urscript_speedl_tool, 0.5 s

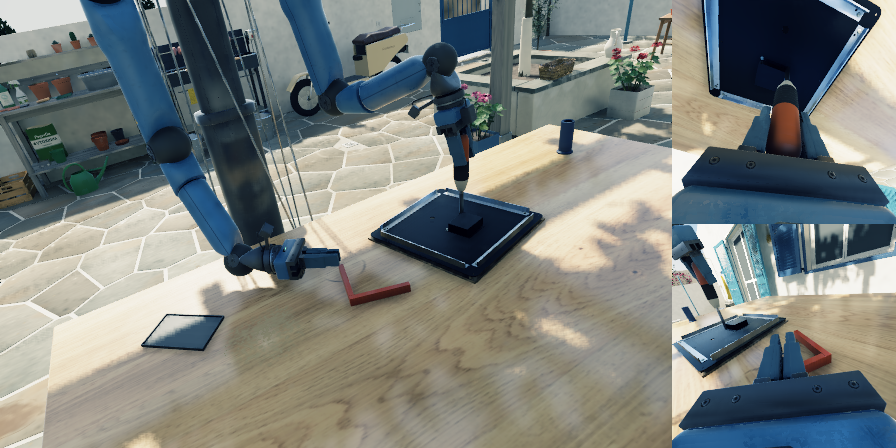R -87 508 758, 98 0 -19, -19 0 -98, 8. L 241 393 935, 18 97 -14, 61 0 79, 38. Base. Camera 1342, -8 49 87, 99 16 0

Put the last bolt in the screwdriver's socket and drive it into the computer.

speedl(in_tool([0.000, 0.000, 0.000, 0.00, 0.00, 0.00]), a=5) # right
rq_move(231) # right
speedl(in_tool([-0.004, 0.000, -0.015, 0.00, 0.00, 0.00]), a=5) # left
rq_move(175) # left
set_base([0.000, 0.000, 0.000])
